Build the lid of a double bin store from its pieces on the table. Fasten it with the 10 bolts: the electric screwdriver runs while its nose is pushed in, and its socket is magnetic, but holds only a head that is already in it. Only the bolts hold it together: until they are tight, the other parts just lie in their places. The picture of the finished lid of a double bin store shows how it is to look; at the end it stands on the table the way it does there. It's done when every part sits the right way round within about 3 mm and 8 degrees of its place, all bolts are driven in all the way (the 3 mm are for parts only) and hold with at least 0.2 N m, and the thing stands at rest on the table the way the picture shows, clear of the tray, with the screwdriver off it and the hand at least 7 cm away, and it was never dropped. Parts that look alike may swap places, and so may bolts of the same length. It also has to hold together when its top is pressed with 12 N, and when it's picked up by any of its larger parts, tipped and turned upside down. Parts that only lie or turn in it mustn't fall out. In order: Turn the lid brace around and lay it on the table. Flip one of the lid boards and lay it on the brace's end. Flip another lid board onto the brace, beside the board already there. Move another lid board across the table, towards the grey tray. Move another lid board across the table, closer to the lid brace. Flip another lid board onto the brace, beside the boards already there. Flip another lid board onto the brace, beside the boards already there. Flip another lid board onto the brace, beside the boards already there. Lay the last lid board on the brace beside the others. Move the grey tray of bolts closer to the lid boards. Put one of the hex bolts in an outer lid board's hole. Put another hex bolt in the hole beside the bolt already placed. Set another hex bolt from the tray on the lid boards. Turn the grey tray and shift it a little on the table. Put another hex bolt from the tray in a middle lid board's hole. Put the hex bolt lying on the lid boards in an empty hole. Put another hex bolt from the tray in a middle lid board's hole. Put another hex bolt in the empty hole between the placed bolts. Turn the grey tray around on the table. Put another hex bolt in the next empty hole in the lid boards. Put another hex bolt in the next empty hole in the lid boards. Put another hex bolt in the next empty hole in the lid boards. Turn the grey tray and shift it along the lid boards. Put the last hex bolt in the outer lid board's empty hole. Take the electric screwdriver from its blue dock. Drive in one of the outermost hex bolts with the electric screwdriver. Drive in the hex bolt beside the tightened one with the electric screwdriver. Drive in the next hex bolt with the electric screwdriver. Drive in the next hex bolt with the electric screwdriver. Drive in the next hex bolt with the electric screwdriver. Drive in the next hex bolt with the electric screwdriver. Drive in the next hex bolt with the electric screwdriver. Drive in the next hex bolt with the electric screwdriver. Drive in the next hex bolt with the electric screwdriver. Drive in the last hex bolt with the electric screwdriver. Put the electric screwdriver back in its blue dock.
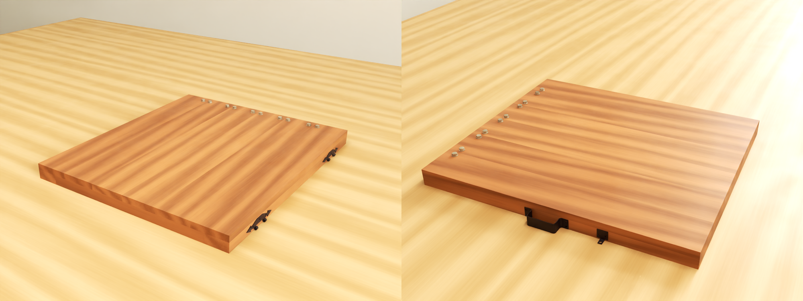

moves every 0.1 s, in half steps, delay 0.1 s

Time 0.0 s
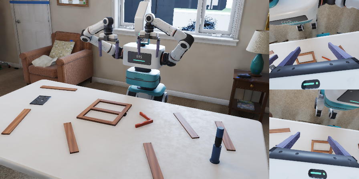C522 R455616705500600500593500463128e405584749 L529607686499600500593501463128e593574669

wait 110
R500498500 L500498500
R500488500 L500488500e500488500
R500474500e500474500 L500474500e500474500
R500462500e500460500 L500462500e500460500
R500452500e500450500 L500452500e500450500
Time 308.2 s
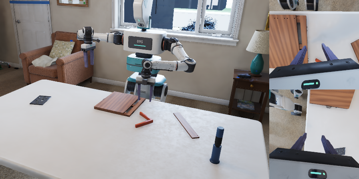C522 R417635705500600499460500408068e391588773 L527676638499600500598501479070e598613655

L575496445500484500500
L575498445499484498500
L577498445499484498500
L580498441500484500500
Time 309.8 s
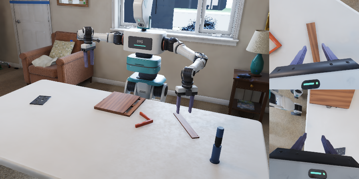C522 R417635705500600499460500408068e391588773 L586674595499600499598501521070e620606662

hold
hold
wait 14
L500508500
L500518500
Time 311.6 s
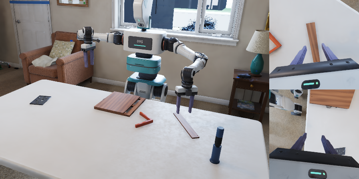C522 R417635705500600499460500408068e391588773 L586675595500600499598501521070e620606662

L498534501
L498550501
L501554502500498500500
L500542500
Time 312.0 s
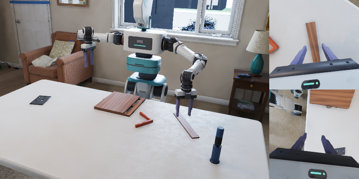C522 R417635705500600499460500408068e391588773 L585683595500600500598500521070e619609663

L497528499
L498516501
L499510503
hold
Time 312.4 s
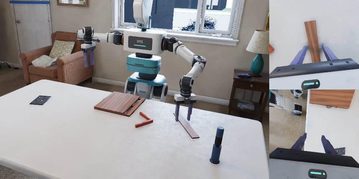C522 R417635705500600499460500408068e391588773 L585689595500600499598501521070e618611662

hold
L500498500500500500461
hold
hold
hold
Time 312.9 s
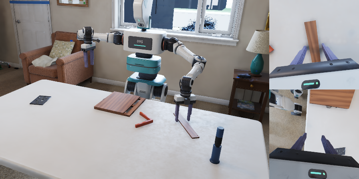C522 R417635705500600499460500408068e391588773 L585689595500600499598501521069e618611663

hold
hold
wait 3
L500494500
L499486498
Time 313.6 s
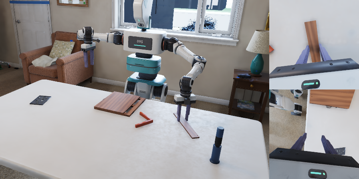C522 R417635705500600500460500408068e391588773 L585689595500600499598500521044e618611663

L497474499
L499466503
L501462502
L500464500
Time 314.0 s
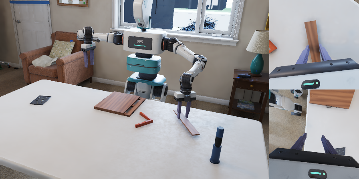C522 R417635705500600500460500408068e391588773 L585683596500600499598501521044e619609663

L502474499
L502484499
L500492500
hold
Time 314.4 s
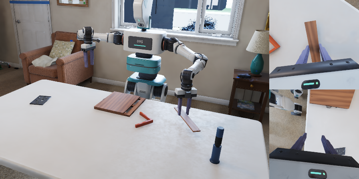C522 R417635705500600500460500408068e391588773 L585678595499600499598501521044e620607663

hold
hold
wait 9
L491500504500492500500
L478500509500480500500
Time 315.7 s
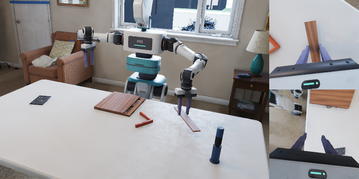C522 R417635705500600500460500408068e391588773 L585678596500600499597501522044e620607663

L457498517499464498500
L440498522500450500500
L431498526500442500500
L428500530500438500500
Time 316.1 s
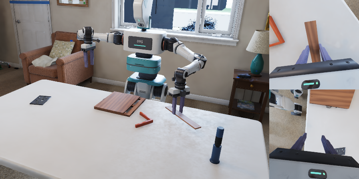C522 R417635705500600500460500408068e391588773 L574678600500600499586500551044e618608662

L432500530500438500500
L435500531501438502500
L434500529501436502500
L432502528500436500500
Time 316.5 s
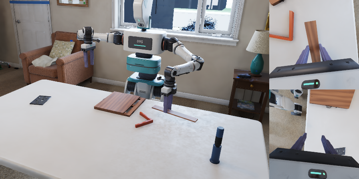C522 R417635705500600500460500408068e391588773 L559678607500600500552500585044e613611660

L429502527500438500500
L430500524500438500500
L435498527500440500500
L440496527498442501500
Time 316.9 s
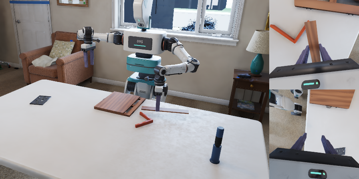C522 R417635705500600500460500408068e391588773 L544678612501600500507500600044e605613657

L439496530498442501500
L437496530500440500500
L430498531500438500500
L427498532501436502500
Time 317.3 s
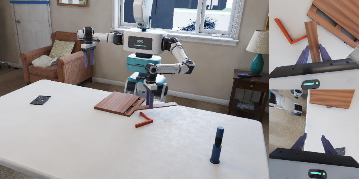C522 R417635705500600500460500408068e391587773 L528677620501600500457500590044e593617655

L430498531500436500500
L433498527500438500500
L433500527500440500500
L440504527500442500500
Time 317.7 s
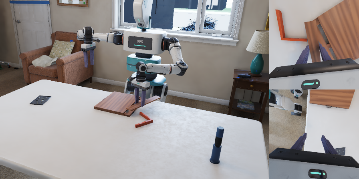C522 R417635705500600500460500408068e391587773 L514677626500600501423500564044e584619654

L453514522500454500500
L470522512500470500500
L485524506501486502500
L495518504
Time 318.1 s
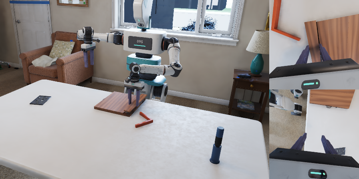C522 R417635705500600500460500408068e391588773 L505681630500600501408500538044e575622655

L499508503
L500502500
hold
hold
L500500500499498498500
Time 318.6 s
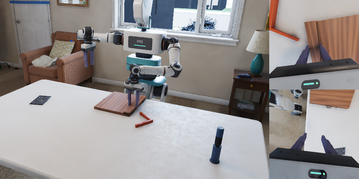C522 R417635705500600499460500408068e391588773 L505683630500600501407499538044e575623656

hold
L500498500500500500500
hold
hold
